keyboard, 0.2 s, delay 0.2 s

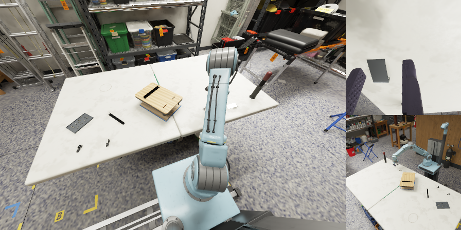R 343 584 660, 17 99 4, -36 3 93, 46. Base. Camera 675, 0 78 62, 100 0 0

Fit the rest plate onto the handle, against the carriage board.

> d47 f6 s3 i1 e2 l1
